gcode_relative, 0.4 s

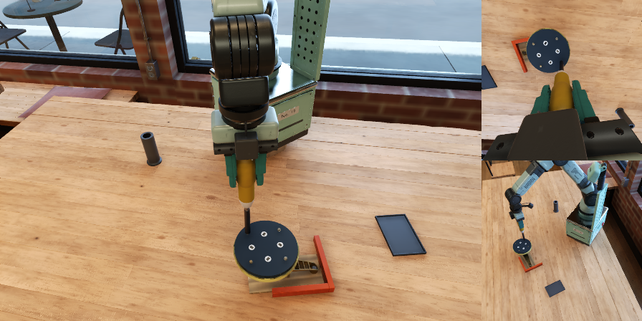R 293 363 289, 0 -1 -100, 87 -49 0, 35. Camera 496 680 667, -39 -63 -67, -83 55 -4

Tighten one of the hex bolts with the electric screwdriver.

G91 G1 X-0.4 Y-0.3 Z0.8 A0.0 B0.0 C0.0 S0.0
